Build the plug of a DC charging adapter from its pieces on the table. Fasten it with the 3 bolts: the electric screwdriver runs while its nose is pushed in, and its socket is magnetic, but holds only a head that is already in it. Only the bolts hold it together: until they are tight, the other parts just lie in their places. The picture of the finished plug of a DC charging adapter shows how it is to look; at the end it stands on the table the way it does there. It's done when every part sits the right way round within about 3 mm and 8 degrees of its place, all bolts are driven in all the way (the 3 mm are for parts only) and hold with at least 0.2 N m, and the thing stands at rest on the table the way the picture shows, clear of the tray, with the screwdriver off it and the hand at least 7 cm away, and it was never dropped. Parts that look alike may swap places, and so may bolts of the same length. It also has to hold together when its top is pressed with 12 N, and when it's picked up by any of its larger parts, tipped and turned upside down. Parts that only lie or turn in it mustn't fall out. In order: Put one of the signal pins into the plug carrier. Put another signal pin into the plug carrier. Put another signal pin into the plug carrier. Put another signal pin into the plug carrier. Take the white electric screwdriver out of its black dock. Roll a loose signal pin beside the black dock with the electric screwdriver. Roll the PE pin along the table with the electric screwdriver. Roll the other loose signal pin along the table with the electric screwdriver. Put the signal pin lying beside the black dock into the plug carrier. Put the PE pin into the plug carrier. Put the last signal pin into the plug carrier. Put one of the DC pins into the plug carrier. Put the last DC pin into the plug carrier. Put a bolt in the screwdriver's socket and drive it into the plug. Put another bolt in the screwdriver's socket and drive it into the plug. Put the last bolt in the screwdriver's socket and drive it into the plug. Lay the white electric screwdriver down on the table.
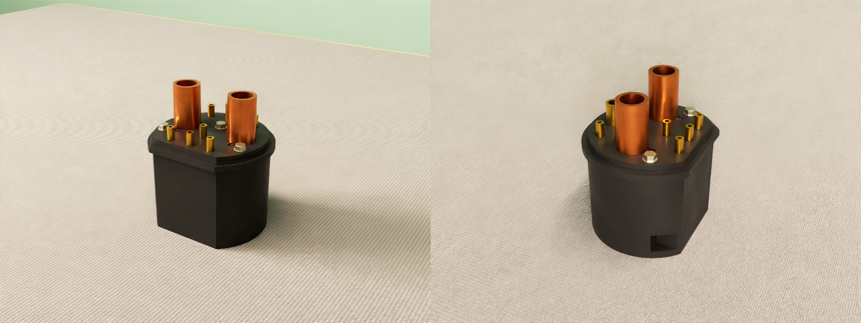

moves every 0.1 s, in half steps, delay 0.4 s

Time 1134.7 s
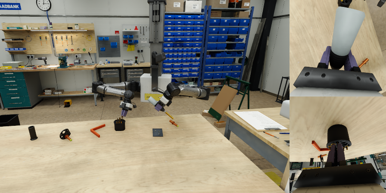C519 R449647567473587459583500445004e389599618 L518612525447582523537498593038e608596560

R500510500
R500512500
R500510500
R500508500
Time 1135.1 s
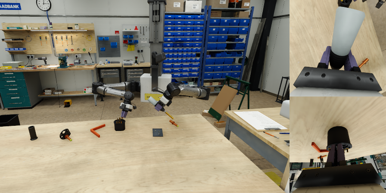C519 R449650567473587459583500445004e388600618 L519613525447582523537498593038e608596560

R500506500
R500506500
R500506500
R502504499
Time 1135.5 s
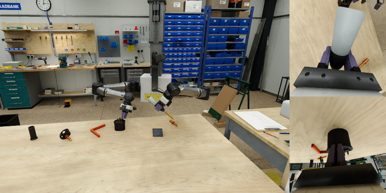C519 R449652567473587459583499445004e388602618 L519613525447582523537498593038e608596560

hold
hold
hold
hold
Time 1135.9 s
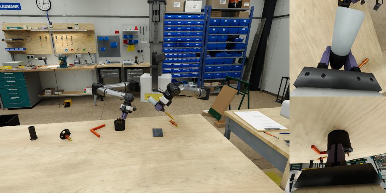C519 R449654567473587459583499445004e388602618 L519613525447582523537498593038e608596560

hold
R500500500500500500515
R500500500500500500505
hold
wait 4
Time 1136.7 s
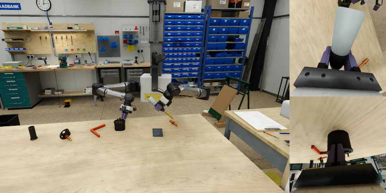C519 R449654567473587459583500445004e389602618 L519613525447582523537498593038e608596560

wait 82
R501498497
R501488497
R500476500
R505460509
R511452515
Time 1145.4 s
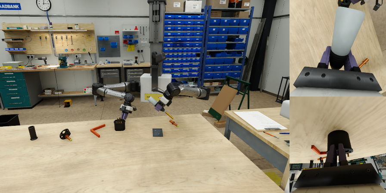C519 R449654567473587459583500445009e389602618 L519613525447582523537498593038e608596560

R512458516
R508472514
R504486507
R501496502
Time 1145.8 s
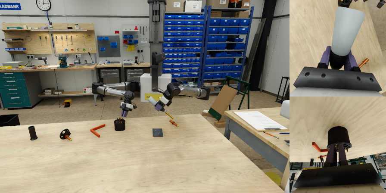C519 R450647568473587459583499445009e389600618 L518613525447582523537498593038e608596560

hold
hold
hold
hold
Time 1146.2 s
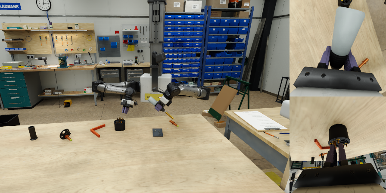C519 R452642570473587459583500445009e389597618 L519613525447582523537498593038e608596560

R500498500e501490502 L500496500
R500492500 L500490500
R502482499e500480500 L500480500e500482500
R501472497 L501470497e500470500
R499466498e499464498 L501462497e502462499
R499462498e498460501 L501458497e502458499
R500452500e500452500 L500450500e500450500
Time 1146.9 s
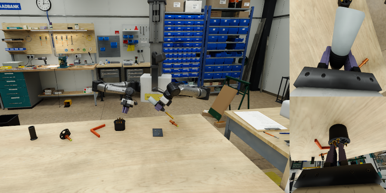C519 R452642570473587459583500445009e389595618 L519612525447582523537498593038e608596560

R500446500e500446500 L500444500e500444500
R499438498e500438500 L500438500e500438500
R499434498e499434498 L502432499e502434499
R500430500e498430497 L501428497e501430497
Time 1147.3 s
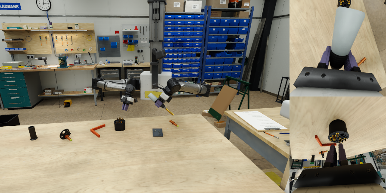C519 R452634570473587459583500445009e389588618 L519604525447582523537498593038e608588560

R500428500e497426495 L499424498e503426496
R499426498e496422493 L500422500e504422495
R499424498e495422491 L500422500e507422492
R500424500e493420488 L501422497e508422489
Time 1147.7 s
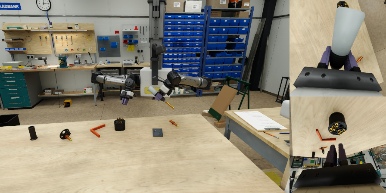C519 R452621570473587459583500445009e389575619 L519592525447582523537498593038e608575560

R500424500e492420486 L501422497e509420488
R500426500e490420483 L500424500e512420484
R500428500e488422479 L500426500e514424481
R497432499e486424476 L499430498e515426478
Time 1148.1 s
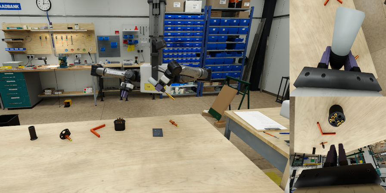C519 R452605570473587459583500445009e390559620 L519575525447582523537498593038e607559561

R497438499e485428474 L499436498e517430477
R500444500e485430469 L500442500e519434473
R500450500e484436468 L500446500e521440472
R498458501e482442469 L499454498e520446470
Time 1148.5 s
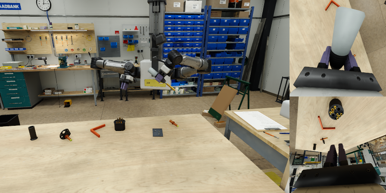C519 R452589570473587459583500445009e391544622 L519559525447582522537498593038e606544563

R498464501e482450469 L499462498e520454470
R498474501e482460469 L499472498e521464472
R497482499e483470470 L502480499e519472473
R497490499e484478472 L500488500e519482476
